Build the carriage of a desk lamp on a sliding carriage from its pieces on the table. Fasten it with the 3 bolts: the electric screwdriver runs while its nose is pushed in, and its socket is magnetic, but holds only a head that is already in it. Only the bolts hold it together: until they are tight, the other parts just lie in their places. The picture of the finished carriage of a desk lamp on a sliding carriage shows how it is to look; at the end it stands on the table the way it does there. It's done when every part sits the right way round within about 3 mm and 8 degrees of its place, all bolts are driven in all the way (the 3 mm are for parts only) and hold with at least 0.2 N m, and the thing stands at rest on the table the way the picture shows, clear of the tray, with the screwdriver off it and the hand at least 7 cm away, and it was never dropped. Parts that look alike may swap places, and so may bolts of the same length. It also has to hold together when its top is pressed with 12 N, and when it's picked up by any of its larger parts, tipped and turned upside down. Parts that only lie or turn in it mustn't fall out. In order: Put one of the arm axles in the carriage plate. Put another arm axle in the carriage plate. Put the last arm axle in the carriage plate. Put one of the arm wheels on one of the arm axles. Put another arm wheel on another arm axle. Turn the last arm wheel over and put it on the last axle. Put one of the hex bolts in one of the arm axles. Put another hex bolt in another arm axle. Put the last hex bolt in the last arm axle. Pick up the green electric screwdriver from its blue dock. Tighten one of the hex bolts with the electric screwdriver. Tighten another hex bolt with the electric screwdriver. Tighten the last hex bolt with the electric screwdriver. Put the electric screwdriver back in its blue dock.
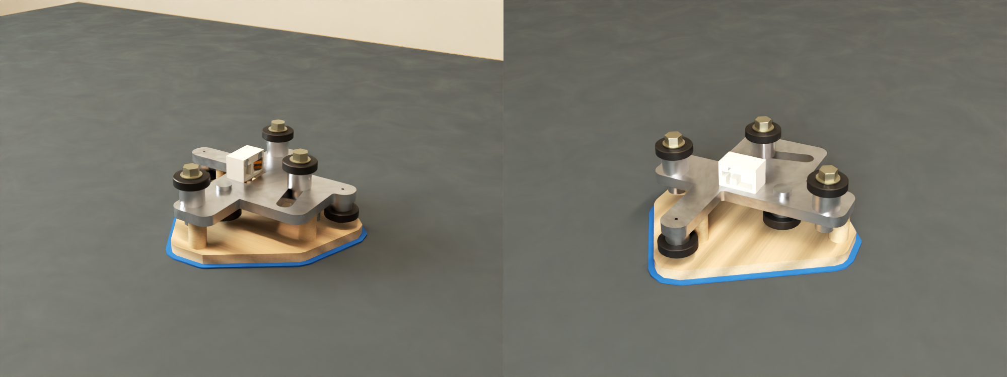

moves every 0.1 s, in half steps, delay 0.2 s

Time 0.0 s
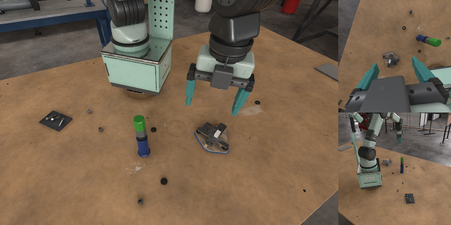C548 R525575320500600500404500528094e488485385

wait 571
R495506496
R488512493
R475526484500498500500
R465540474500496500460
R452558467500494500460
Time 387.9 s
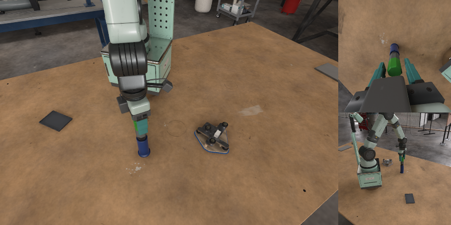C548 R479606334500600500457500590054e469484381

R502456501
R500472500
R500488500
R500496500
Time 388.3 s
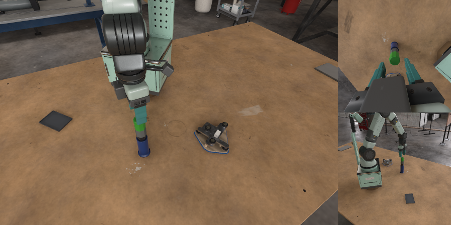C548 R479598334500600500457500590054e467479388

hold
hold
hold
hold
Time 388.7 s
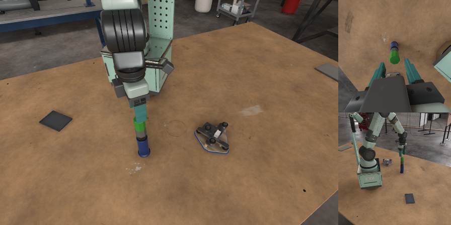C548 R479598334500600500457500590054e467479388

hold
hold
hold
hold
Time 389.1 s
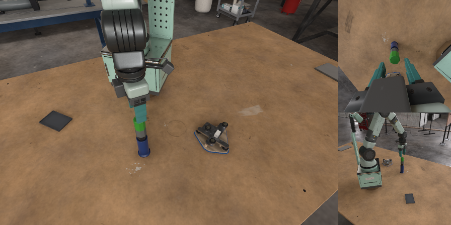C548 R479598334500600500457500590054e467479388

done
